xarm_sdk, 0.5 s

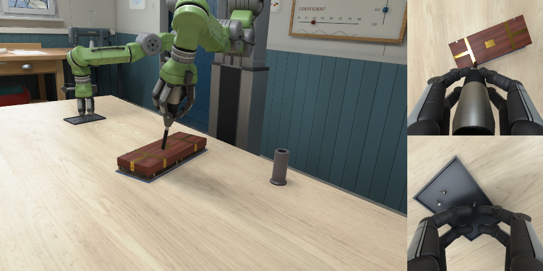R 517 -282 16, -10 -7 -99, -48 -87 11, 8, tips 18 -12 131, 18 12 130, -18 12 130, -18 -12 130. L 556 404 194, 0 -30 -95, -100 6 -2, 13, tips 19 14 145, 18 -15 145, -18 -12 144, -18 12 144. Base. Camera 1059 1119 423, -62 -71 -32, -76 64 5
right.set_servo_cartesian([517.4, -282.0, 15.8, 173.6, 3.1, -29.5])
right.set_gripper_position(54)
right.move_thumb(18.3, -12.4, 130.7)
right.move_index(18.4, 11.7, 130.5)
right.move_middle(-18.4, 11.9, 130.5)
right.move_ring(-18.4, -11.9, 130.5)
left.set_servo_cartesian([556.3, 403.6, 193.7, -178.6, -17.3, -94.1])
left.set_gripper_position(86)
left.move_thumb(18.8, 13.8, 144.6)
left.move_index(18.4, -14.9, 144.7)
left.move_middle(-18.4, -11.9, 143.9)
left.move_ring(-18.4, 11.7, 144.0)
base.move(0.0, 0.0, 0.0)

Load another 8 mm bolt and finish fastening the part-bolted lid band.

right.set_servo_cartesian([516.7, -282.7, 15.6, 173.6, 3.0, -29.4])
right.set_gripper_position(55)
right.move_thumb(18.3, -12.0, 130.3)
right.move_index(18.4, 11.7, 130.3)
right.move_middle(-18.4, 11.6, 130.4)
right.move_ring(-18.4, -11.7, 130.4)
left.set_servo_cartesian([556.9, 408.9, 178.1, -178.2, -16.2, -94.2])
left.set_gripper_position(3)
left.move_thumb(16.0, -4.9, 134.9)
left.move_index(27.4, 12.1, 130.6)
left.move_middle(-9.4, 11.1, 131.9)
left.move_ring(-9.4, -12.2, 131.0)
